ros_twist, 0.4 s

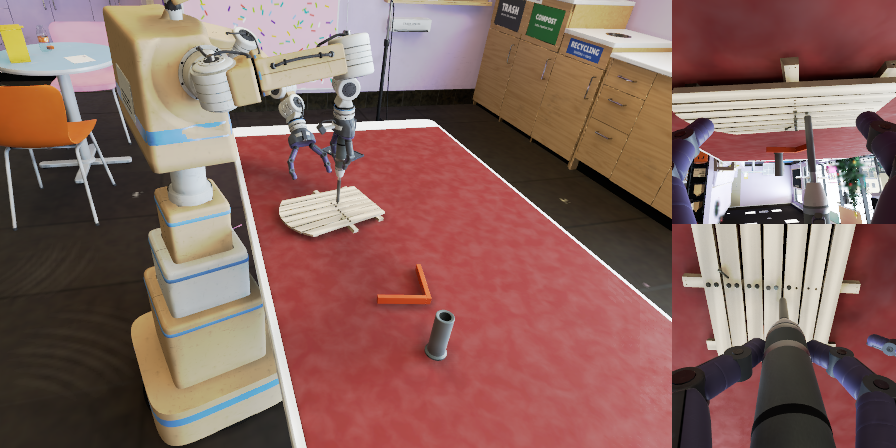R 422 -159 163, 3 3 -100, 0 100 3, 25, tips 0 -20 145, 0 22 146. L 394 -27 74, -3 -71 -70, 100 -5 1, 109, tips 0 63 146, 0 -62 147. Base. Camera -248 -1185 758, 45 70 -56, 86 -51 6

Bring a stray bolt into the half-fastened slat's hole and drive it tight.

right_twist: {linear: {x: -0.002, y: -0.003, z: -0.011}, angular: {x: 0.00, y: 0.00, z: 0.00}}
right_gripper: {position: 0.011}
right_thumb: {thumb_x: 0.000, thumb_y: 0.000, thumb_z: 0.000}
right_index: {index_x: 0.000, index_y: 0.000, index_z: 0.000}
left_twist: {linear: {x: 0.000, y: 0.000, z: 0.000}, angular: {x: 0.00, y: 0.00, z: 0.00}}
left_gripper: {position: 0.109}
left_thumb: {thumb_x: 0.000, thumb_y: 0.000, thumb_z: 0.000}
left_index: {index_x: 0.000, index_y: 0.000, index_z: 0.000}
cmd_vel: {linear: {x: 0.000, y: 0.000}, angular: {z: 0.000}}
